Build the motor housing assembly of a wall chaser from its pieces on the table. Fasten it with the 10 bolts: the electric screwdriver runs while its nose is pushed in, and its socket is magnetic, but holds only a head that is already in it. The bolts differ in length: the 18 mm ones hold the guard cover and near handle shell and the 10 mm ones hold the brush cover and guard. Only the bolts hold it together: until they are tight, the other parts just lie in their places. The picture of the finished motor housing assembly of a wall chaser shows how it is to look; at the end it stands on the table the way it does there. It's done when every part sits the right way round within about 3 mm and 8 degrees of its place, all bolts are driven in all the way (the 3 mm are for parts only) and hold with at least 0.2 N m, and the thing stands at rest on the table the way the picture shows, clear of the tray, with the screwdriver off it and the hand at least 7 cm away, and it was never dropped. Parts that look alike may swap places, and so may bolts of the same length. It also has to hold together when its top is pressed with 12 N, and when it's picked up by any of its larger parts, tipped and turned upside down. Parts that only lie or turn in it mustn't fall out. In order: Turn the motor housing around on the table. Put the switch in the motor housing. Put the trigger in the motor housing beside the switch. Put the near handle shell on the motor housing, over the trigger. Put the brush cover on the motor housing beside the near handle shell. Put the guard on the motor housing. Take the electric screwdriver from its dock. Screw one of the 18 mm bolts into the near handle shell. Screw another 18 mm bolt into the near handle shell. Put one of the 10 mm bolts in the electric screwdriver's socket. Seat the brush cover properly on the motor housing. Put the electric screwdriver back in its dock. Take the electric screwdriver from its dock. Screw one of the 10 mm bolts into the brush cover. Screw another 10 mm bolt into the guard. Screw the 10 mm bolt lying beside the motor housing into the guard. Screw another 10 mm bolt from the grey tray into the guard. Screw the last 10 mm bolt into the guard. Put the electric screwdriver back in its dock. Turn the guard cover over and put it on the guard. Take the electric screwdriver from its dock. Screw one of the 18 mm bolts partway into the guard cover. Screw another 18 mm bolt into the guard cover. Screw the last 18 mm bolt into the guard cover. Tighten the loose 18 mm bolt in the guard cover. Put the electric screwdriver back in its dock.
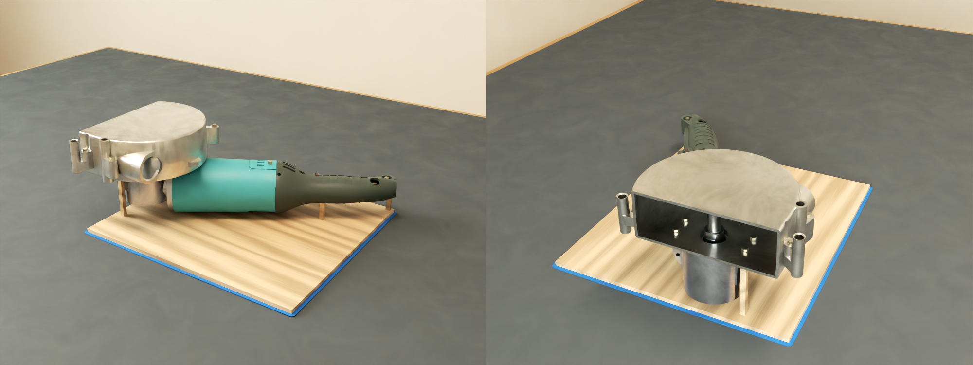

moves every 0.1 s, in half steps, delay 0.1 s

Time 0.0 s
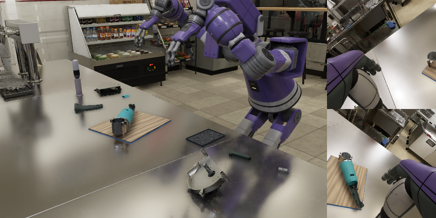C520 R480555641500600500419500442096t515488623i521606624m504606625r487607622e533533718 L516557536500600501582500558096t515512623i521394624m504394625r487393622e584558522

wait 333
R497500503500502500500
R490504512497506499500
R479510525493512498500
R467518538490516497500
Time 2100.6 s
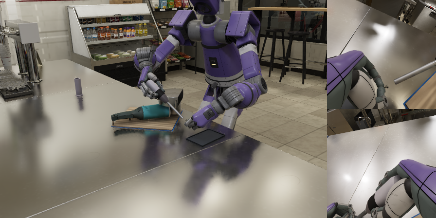C520 R492597565567562459432528432029t515522624i523566625m506567626r490543555e479590672 L523627550445560558560480577000t518461606i519449608m507455563r490457556e607604601

Rt504531490
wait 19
Ri498486496
hold
hold
hold
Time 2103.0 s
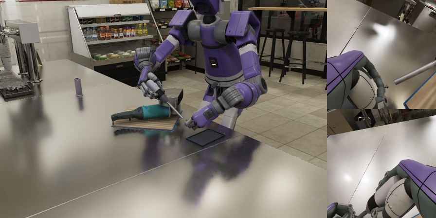C520 R492597565567562459432528432029t514522624i523566625m506567626r490543555e479590672 L523627550445560558560480577000t518461606i519449608m507455563r490457556e607604601

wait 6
Rt505531490
hold
hold
hold
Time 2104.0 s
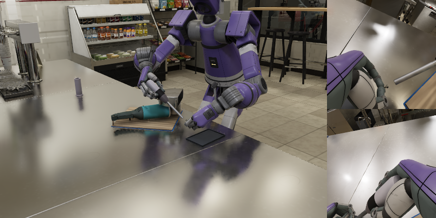C520 R492597565567562459432528432029t516522624i523566625m506567626r490543555e479590672 L523627550445560558560480577000t518461606i519449608m507455563r490457556e607604601

Rt503531490
Lt500490496
hold
hold
hold
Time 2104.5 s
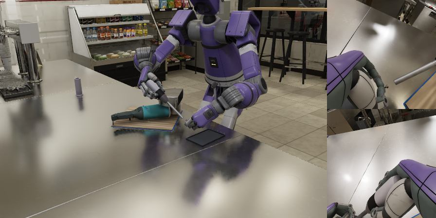C520 R492597565567562459432528432029t515522624i523566625m506567626r490543555e479590672 L523627550445560558560480577000t518461606i519449608m507455563r490457556e607604601

hold
R504500499
R510502498
R512502498
R509500497
R506500498t503531490 L500498500
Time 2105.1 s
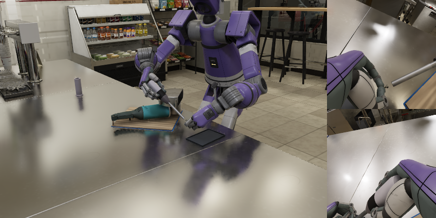C520 R494598565567562459432528432029t515522624i523566625m506567626r490543555e480590672 L523627550445560558560480577000t518461606i519449608m507455563r490457556e607604601

R504500501
R504500501
R503500501
hold
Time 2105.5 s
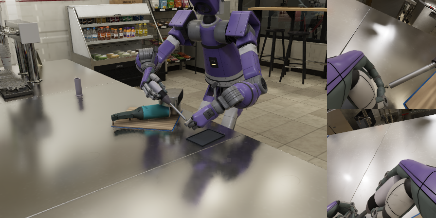C520 R495598565567562459432528432029t515522624i523566625m506567626r490543555e480591672 L523627550445560558560480577000t518461606i519449608m507455563r490457556e607604601

hold
hold
Li503514488
hold
hold
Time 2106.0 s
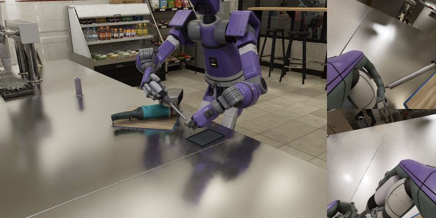C520 R495599565567562459432528432029t515522624i523566625m506567626r490543555e480591672 L523627550445560558560480577000t518461606i519449608m507455563r490457556e607604601

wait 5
Rt503531490
hold
hold
hold
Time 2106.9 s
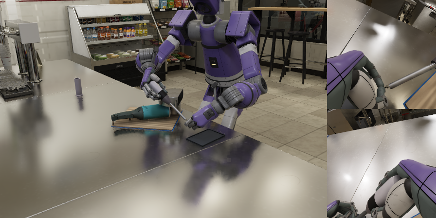C520 R495599565567562459432528432029t515522624i523566625m506567626r490543555e480591672 L523627550445560558560480577000t518461606i519449608m507455563r490457556e607604601

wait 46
R500496500
R499492498
R499492496
Rt504531490
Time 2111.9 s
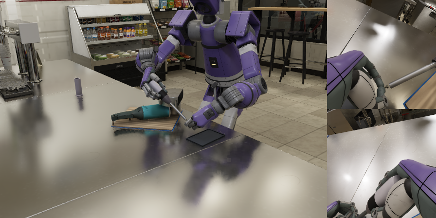C520 R495598564567562459432528432029t515522624i523566625m506567626r490543555e480590671 L523627550445560558560480577000t518461606i519449608m507455563r490457556e607604601

hold
hold
hold
hold
hold
Ri498485495
Lt500491496
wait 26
Lt501491496
hold
hold
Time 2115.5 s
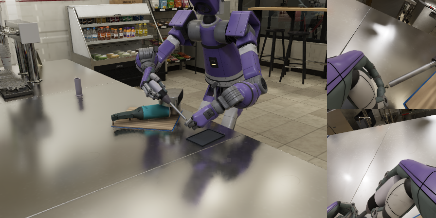C520 R495598564567562459432528432029t515522624i523566625m506567626r490543555e480590671 L523627550445560558560480577000t518461606i520449608m507455563r490457556e607604601

hold
hold
hold
hold
hold
hold
hold
R499500503
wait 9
Li503514487
hold
hold
hold
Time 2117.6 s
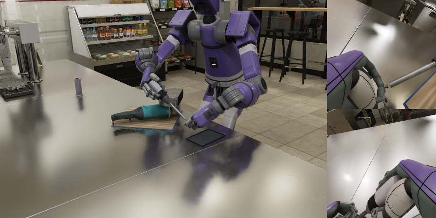C520 R495598564567562459432528432029t515522624i523566625m506567626r490543555e480590671 L523627550445560558560480577000t518461606i519449608m507455563r490457556e607604601

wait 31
Lt500491497
R500498500
R502498499
R504500499
R504502499
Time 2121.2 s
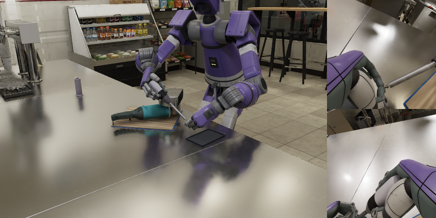C520 R495598564567562459432528432029t515522624i523566625m506567626r490543555e480590671 L523627550445560558560480577000t518461607i519449608m507455563r490457556e607604601

R504502499
R505502496
R505502496
R505504496
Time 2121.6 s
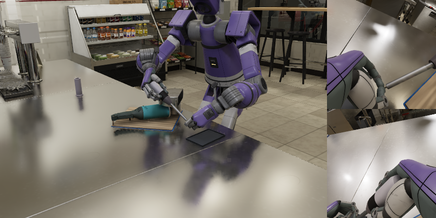C520 R496599563567562459432528432029t515522624i523566625m506567626r490543555e481591671 L523627550445560558560480577000t518461607i519449608m507455563r490457556e607604601

R509508495 Lt501491497
R509510495
R509508495
R508506497
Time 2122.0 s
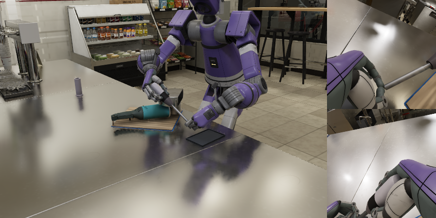C520 R497600562567562459432528432029t515522624i523566625m506567626r490543555e482591670 L523627550445560558560480577000t516461606i519449608m507455563r490457556e607604601

R508506499
R508506499
hold
hold
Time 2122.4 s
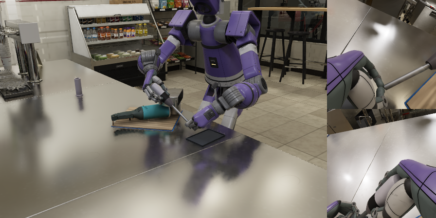C520 R498601562567562459432528432029t514522624i523566625m506567626r490543555e482591670 L524628549445560558560480577000t517461606i519449608m507455563r490457556e607604601

R506506500 Lt502494498i503513488
Lt501493498
Li503513489r500500501
R504502499
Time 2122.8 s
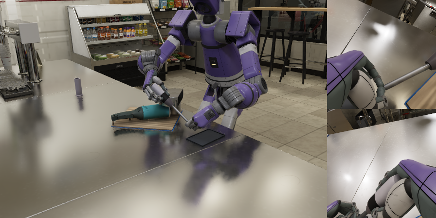C520 R498601562567562459432528432029t514522624i523566625m506567626r490543555e482591670 L524628549445560558560480577000t517461607i519449608m507455563r490457556e607604601

R503500501t505531490
R501498502 Lt501494498i503512489
R499498503499500498500 Lt501495498i503511491m500501501
Lt501497499i502507495m499501502r500501501
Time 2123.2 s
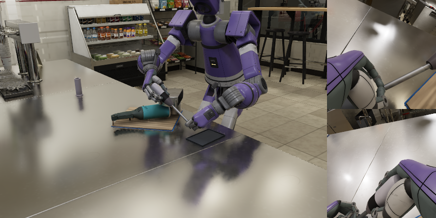C520 R497600563567562459432528432029t514522624i523566625m506567626r490543555e482591670 L523627550445560558560480577000t517461607i519449608m507455563r490457556e607604601

R500500500 Lt500498499i501505496m499501503r500501503
Lm500500504r500501503
Li502506495m500500503
Lt501496498
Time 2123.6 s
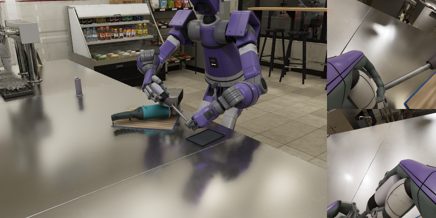C520 R497600563567561459432528432029t515522624i523566625m506567626r490543555e482591670 L523627550445560558560480577000t517461606i519449608m506456567r490458559e607604601

Lt501495498i501507495
L497500503t501493496i498504499
Lt501492496i498504498m500500499
L500500500t501492496r500500499
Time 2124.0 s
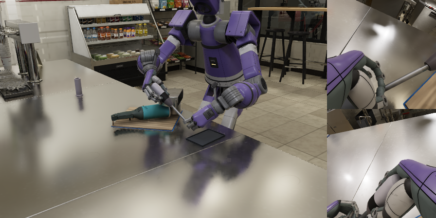C520 R497600563567561459432528432029t515522624i523566625m506567626r490543555e482591670 L523627550445560558560480577000t517460606i520451607m506456568r490458560e607604601

Lt502491496i501506496m500500498
Lt502491495i500507495
Lt502491495i501508495r500499499
Lt503490494i502509494m500499499
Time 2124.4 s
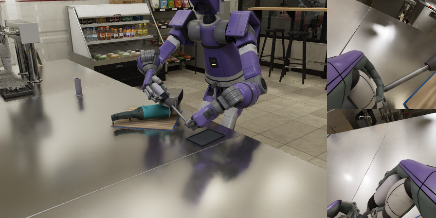C520 R497600563567561459432528432029t515522624i523566625m506567626r490543555e482591670 L523627550445560558560480577000t516459606i520450607m506455565r490457558e607604601

Lt503489494r500499499
Lt503489493i502510493m500500498r500500499
Lt503488493m500500498r500500498
hold
hold
hold
hold
hold
hold
hold
hold
hold
Rm500485494
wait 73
Lt503489493
Lt502495496i501503496m500501503r500501503
Lt501504500i499493500m500502507r500501505
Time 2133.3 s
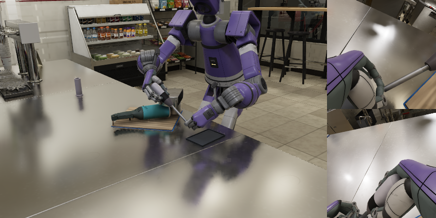C520 R497600563567561459432528432029t515522624i523566625m506567626r490543555e482591670 L523627550445560558560480577000t517459606i520450607m506456564r490458557e607604601

Lt501509501i498488501m500500508r500501505
Li498489502m500500506r500501506
Lt500507501m500500505r500501505
Ri498484495 Lt500503500i499498500m500500502r500501504
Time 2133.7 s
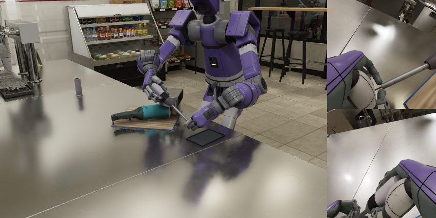C520 R497600563567561459432528432029t515522624i523566625m506567626r490543555e482591670 L523627550445560558560480577005t518467607i518439608m506456572r490459563e607604601

Lt500501500m500500501
hold
hold
hold
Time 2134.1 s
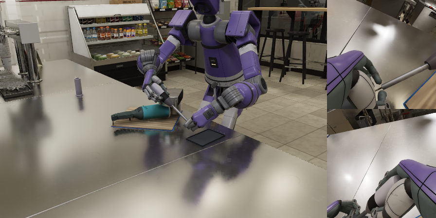C520 R497600563567561459432528432029t515522624i523566625m506567626r490543555e482591670 L523627550445560558560480577007t517469607i518437608m506457574r490460566e607604601

hold
hold
hold
hold
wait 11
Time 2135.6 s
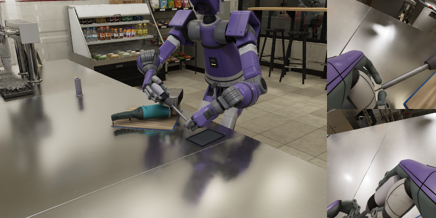C520 R497600563567561459432528432029t515522624i523566625m506567626r490543555e482591670 L523627550445560558560480577007t517469607i518437608m506457574r490460566e607604601

hold
hold
hold
hold
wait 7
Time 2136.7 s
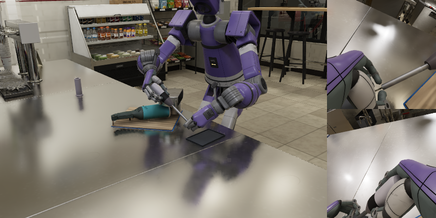C520 R497600563567561459432528432029t515522624i523566625m506567626r490543555e482591670 L523627550445560558560480577007t517469607i518437608m506457574r490460566e607604601

hold
hold
hold
hold
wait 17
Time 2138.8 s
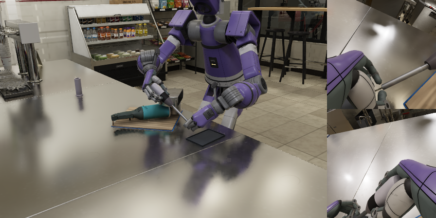C520 R497600563567561459432528432029t515522624i523566625m506567626r490543555e482591670 L523627550445560558560480577007t517469607i518437608m506457574r490460566e607604601

hold
hold
hold
hold
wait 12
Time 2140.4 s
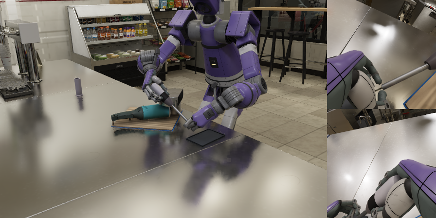C520 R497600563567561459432528432029t515522624i523566625m506567626r490543555e482591670 L523627550445560558560480577007t517469607i518437608m506457574r490460566e607604601

hold
hold
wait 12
R497496503 L502500499
R490488508 L507496495
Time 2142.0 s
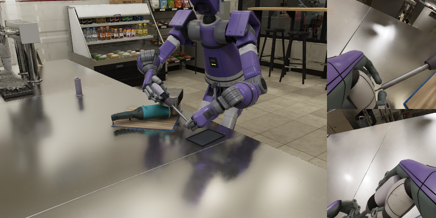C520 R497600563567561459432528432029t515522624i523566625m506567626r490543555e482591670 L523627550445560558560480577007t517469607i518437608m506457574r490460566e607604601

R483472511 L511492490
R482446509 L515490484
R486422507 L519486482
R495402508501498502500e471446485 L524480483499502496500
